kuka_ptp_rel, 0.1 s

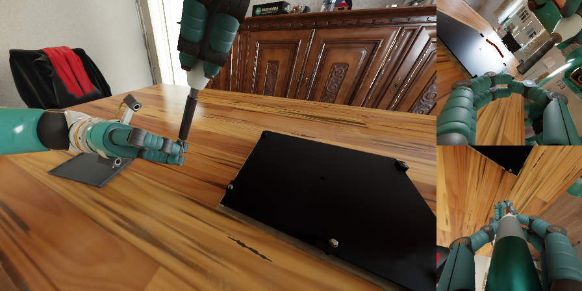R joints 90 46 -48 124 88 -91 -86, 379 -2 996, 8 33 -94, -100 1 -8, 24, tips 0 -22 145, 12 19 146, -12 18 147. L joints 56 53 -61 89 -20 62 -153, 387 34 869, -31 -95 -3, -65 19 73, 0, tips 0 6 129, 12 -4 130, -12 -4 130. Torso joints 443. Base. Camera 194 -6 1003, 84 -6 -54, -7 -100 0

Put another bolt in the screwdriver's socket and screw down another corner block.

R: PTP_REL {A1 -0.14, A2 -0.03, A3 -0.10, A4 0.05, A5 -0.18, A6 0.08, A7 -0.01}
R: GRIP(8.3)
